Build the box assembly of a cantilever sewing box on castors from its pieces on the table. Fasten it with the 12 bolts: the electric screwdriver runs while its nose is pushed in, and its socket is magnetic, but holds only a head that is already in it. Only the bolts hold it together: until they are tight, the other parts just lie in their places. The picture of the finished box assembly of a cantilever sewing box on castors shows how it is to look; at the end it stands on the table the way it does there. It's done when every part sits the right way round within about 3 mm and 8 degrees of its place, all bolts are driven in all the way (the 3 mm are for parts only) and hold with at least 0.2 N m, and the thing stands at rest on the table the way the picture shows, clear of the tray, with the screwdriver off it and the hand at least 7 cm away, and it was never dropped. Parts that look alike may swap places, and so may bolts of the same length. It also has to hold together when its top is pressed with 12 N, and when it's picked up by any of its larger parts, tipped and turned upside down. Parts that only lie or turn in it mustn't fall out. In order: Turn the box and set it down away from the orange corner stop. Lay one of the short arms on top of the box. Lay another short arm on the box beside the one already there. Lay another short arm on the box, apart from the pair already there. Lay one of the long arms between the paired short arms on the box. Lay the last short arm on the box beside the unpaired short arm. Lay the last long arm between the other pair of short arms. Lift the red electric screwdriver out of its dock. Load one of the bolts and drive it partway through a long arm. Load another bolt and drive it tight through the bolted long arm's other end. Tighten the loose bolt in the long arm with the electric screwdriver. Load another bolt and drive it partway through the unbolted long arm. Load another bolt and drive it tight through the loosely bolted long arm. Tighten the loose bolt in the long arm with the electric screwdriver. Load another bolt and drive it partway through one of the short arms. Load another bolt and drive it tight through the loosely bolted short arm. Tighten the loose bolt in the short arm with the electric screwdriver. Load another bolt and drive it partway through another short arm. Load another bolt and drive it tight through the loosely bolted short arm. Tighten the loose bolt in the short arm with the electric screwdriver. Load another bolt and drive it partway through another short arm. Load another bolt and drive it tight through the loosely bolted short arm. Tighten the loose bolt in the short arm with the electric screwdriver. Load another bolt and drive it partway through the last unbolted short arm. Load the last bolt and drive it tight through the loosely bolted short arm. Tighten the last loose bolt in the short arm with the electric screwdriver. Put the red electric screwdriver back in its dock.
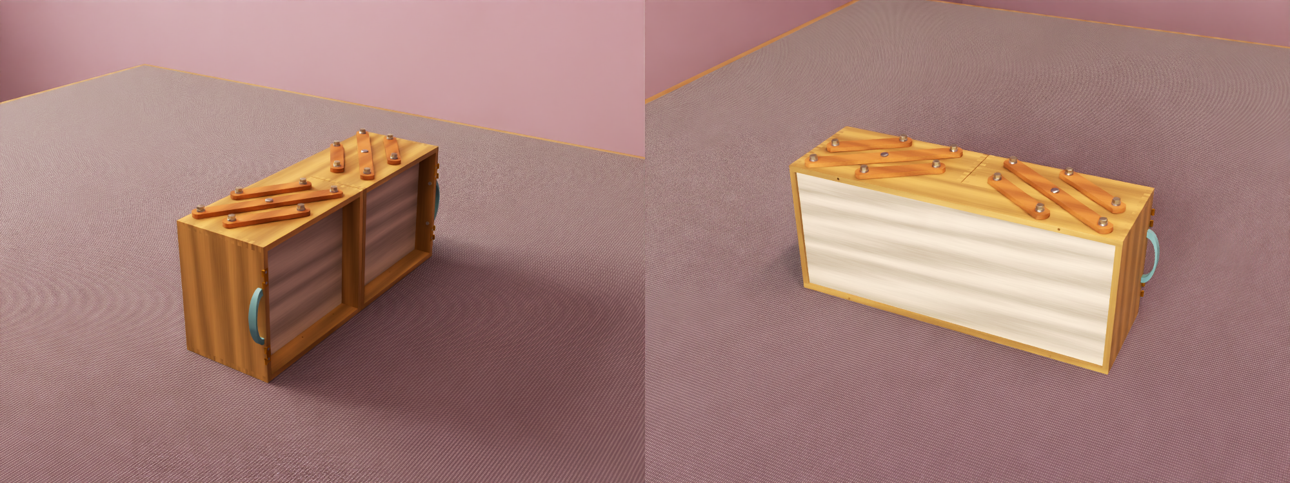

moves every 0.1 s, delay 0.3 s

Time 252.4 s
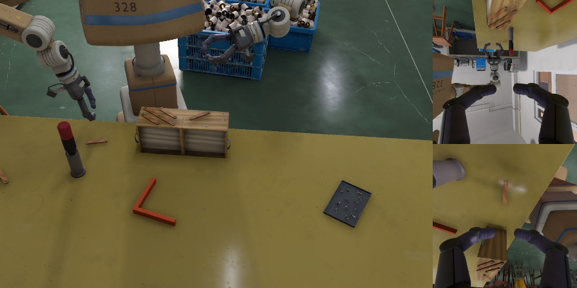C544 R405724511530595506482500598030t500476630i500523630e335633515 L492670516408531475527500404026t500522630i500479631e572651590

R498531501
R499522501
R499514501
R499508501
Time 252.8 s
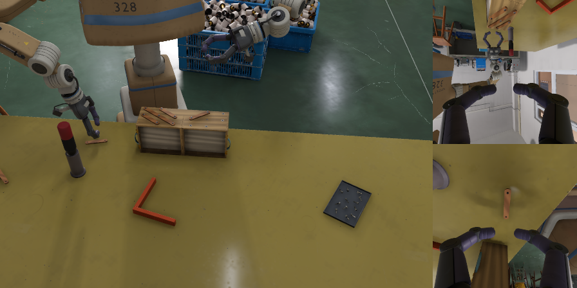C544 R404742510530595506481500598030t500476630i500523630e338644513 L492670516408531475527500404026t500522630i500479631e572651591

hold
R499500501
R499499501500499500500
hold
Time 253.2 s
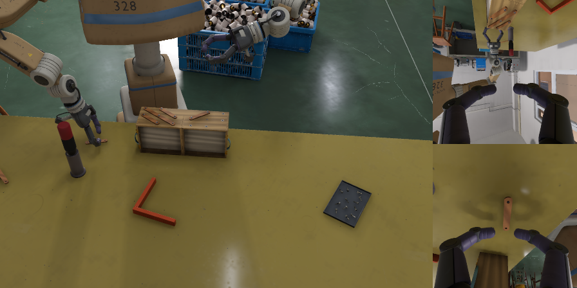C544 R404749510530595505482500598030t500476630i500523630e339649513 L492670516408531475527500404026t500522630i500479631e572651591

R500498501500500500500
hold
hold
hold
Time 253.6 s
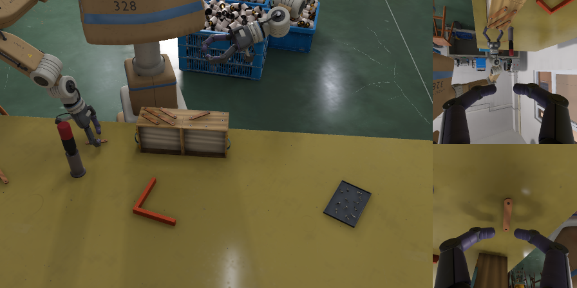C544 R404749510530595506481500598030t500476630i500523630e339649513 L492670516408531475527500404026t500522630i500479631e572651591

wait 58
R500500501t500501500i500499500
R500501502
R501503503t500502500
R502505503t500503499i500496498
R502506503t500503499i500496498
R502506502500501500500t500503499i500496498
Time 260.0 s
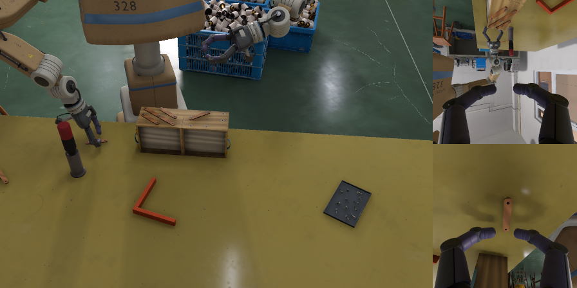C544 R404750510530595506481500598029t500477630i500522630e339649513 L492670516408531475527500404026t500522630i500479631e572651591

R501506502i500497499
R500506501t500502500i500497500
R499504501
R499502501t500502500i500498500
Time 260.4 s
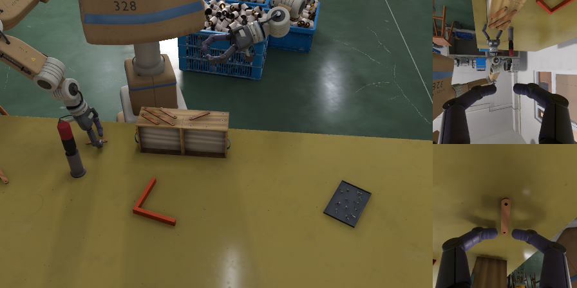C544 R405753511530595506482500598021t500480629i500518628e341651513 L492670516408531475527500404026t500522630i500479631e572651591

Rt500499501i500503502
hold
Rt500498502
Rt500497502
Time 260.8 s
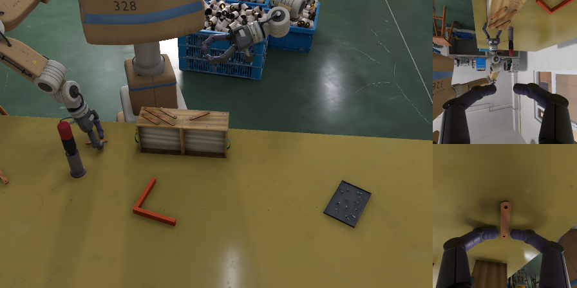C544 R405755511530595506482500598017t500482629i500516628e341653513 L492670516408531475527500404026t500522630i500479631e572651591

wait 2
Rt500497502i500502502
hold
Rt500501502i500498502
Rt500501500i500498500
Rt500504499i500495498
R500500501t500506497i500492496
hold
Rt500504499i500495498
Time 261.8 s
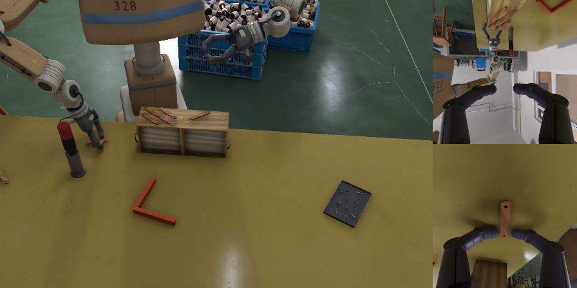C544 R405754511530595505482500598019t500482630i500517631e341652513 L492670516408531475527500404026t500522630i500479631e572651590

Ri500498500
Ri500497500
Rt500503500i500496499
R499500501i500495498
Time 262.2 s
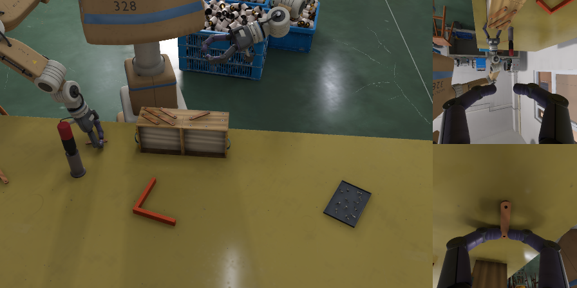C544 R405755511530595506482500598009t500487628i500512628e341653513 L492670516408531475527500404026t500522630i500479631e572651591

Rt500504499
Ri500494498
hold
hold
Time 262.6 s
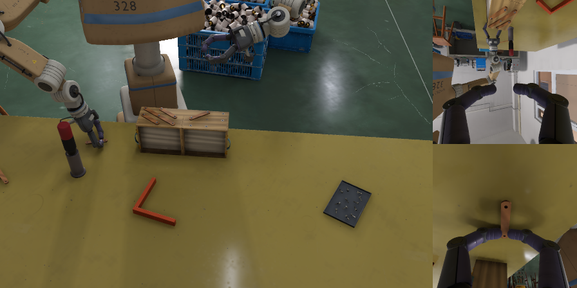C544 R405755511530595505482500598008t500487628i500512629e341653513 L492670516408531475527500404026t500522630i500479631e572651591

hold
R499500501
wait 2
Ri500494497
Re488525510
hold
R498500501t500504498i500493497
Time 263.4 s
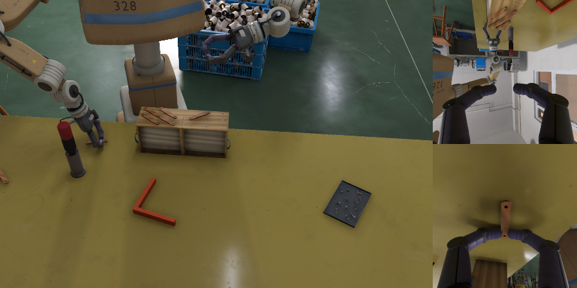C544 R405754511530595506482500598008t500488629i500512629e341652513 L492670516408531475527500404026t500522630i500479631e572651591

hold
hold
hold
hold
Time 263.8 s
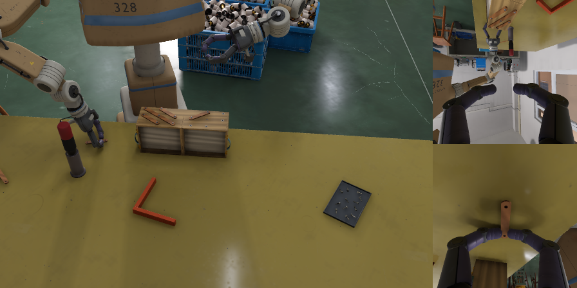C544 R405754511530595506482500598008t500488629i500512629e338659515 L492670516408531475527500404026t500522630i500479631e572652590

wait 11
Rt500504499
hold
R499498501
R500495501 L499499501
R500491501t500505498 L499499501500500501500
R500486500500500499500i500493496 L499500501499500502500
R502482500500500497500 L499501501499500502500
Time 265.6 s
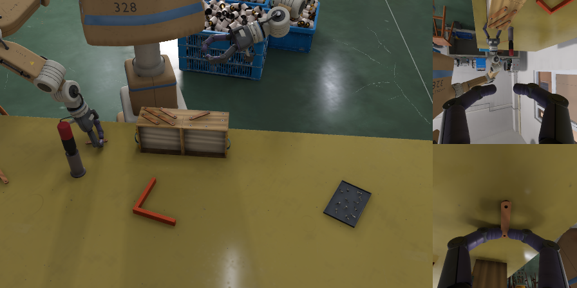C544 R405754511530595506482500598008t500488629i500511629e338658515 L492670516408531475527500404026t500522630i500479631e572651590

R505479501501499495500 L500501501499500502500
R508478501502499493500 L500501502500500502500
R511478501502499491500 L500501502499500502500t500501500i500499500
R512478500502500490500 L499501501499500502500
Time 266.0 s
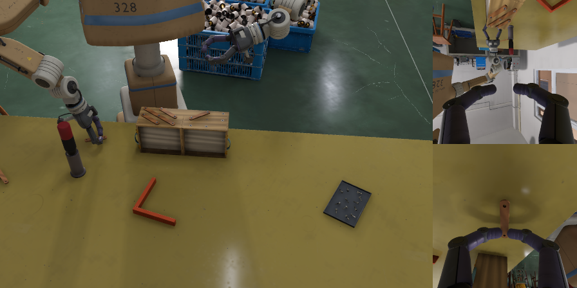C544 R406749511532595506482500598007t500488630i500511629e336656516 L492670516408529474527500404026t500522630i500479631e572652591

R513477500503499489500 L499502501499500503500
R513478500503499489500
R515477501503499488500 L499501501499500502500t500501500
R515478501503500488500i500493497 L499501501499500502500
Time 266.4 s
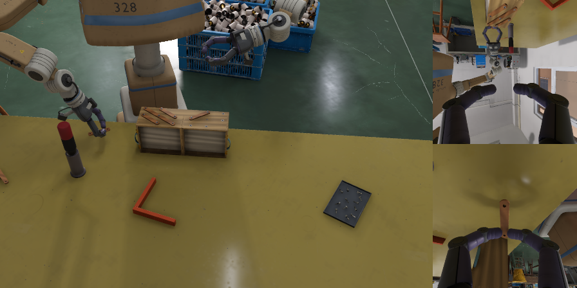C544 R410740511543590508481500598007t500488630i500511629e332653517 L492671516407526474527500404027t500522630i500478631e572654592

R515480501502499489500 L499501501500500503500
R515479501502499489500 L499500501500500503500
R514479501503499489500t500506496 L499501501499500502500i500499500
R514479501503500488500 L499501502499500502500
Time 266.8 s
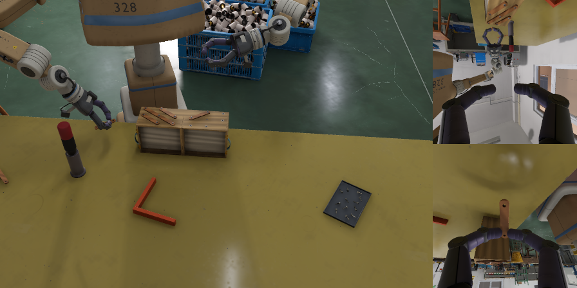C544 R417731511556582513480499598007t500488630i500511629e329653519 L491672516406523474527500404028t500523630i500478631e572656592

R515480501503500488500 L499501502499500502500
R515480500502499489500 L499501501499500502500
R515480500502499489500t500505497e501500500 L500502501499499502500
R515479501502500488500i500492496 L500501501500500503500
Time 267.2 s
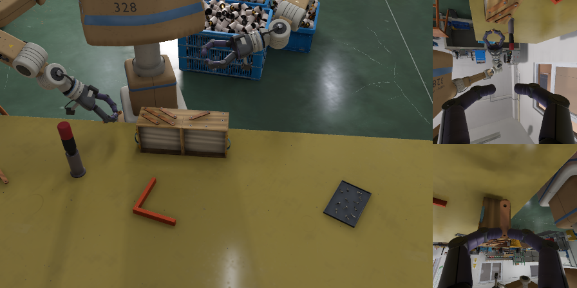C544 R423723511568571516479498598007t500488630i500511630e327653521 L491673516405519474527500404029t500523630i500477631e572657592

R515479502503500488500 L500501502500500503500
R515480501503499489500 L499502501499500502500
R516480501502499489500 L499501501499500502500
R516479500502500489500 L499501501499500502500
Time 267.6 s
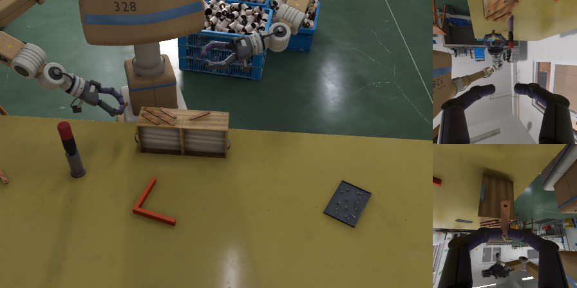C544 R430714511578559519478498597007t500488630i500511630e327653521 L491674516405516474527500404029t500523630i500477631e571658593

R517479501503500488500 L500501501499500502500
R517480501503500488500 L500501501499500502500
R517481501502500488500 L499501501500500503500
R518481500502500488500 L499501501
